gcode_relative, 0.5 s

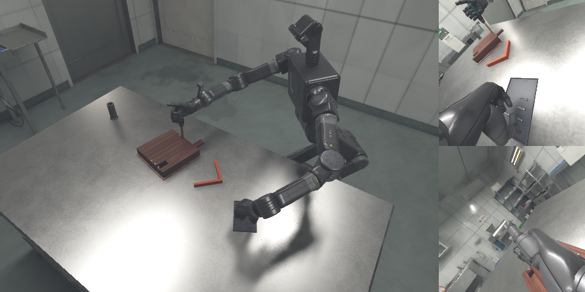R 705 162 223, 17 98 -2, 98 -17 4, 0, tips 66 94 80, 23 46 72, 5 44 72, -11 42 71, -29 46 72. L 444 593 23, -3 5 -100, -55 83 6, 6, tips 17 -32 107, 18 -62 108, 7 -44 74, -10 -40 66, -21 -39 60. Base. Camera 641 1258 1059, -9 -73 -68, -99 11 1

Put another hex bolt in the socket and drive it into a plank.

T2 G91 G1 X-7.3 Y-7.2 Z-6.4 A-0.1 B0.0 C-0.5 S5.8
